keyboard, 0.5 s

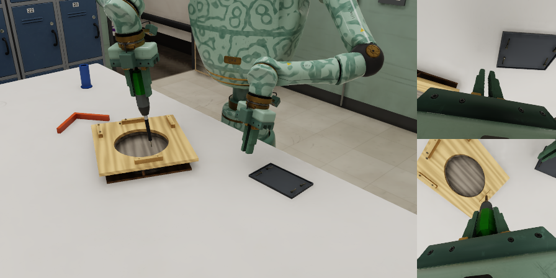R -171 395 1024, 10 99 4, 96 -8 -27, 30. L 108 573 1049, -19 97 -17, 56 -4 -83, 9. Base. Camera 1402, 0 46 89, 100 0 0

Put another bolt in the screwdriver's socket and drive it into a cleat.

R> a14 f19 s10 k2 j5 x15 L> d27 f26 s36 i8 q2 l9
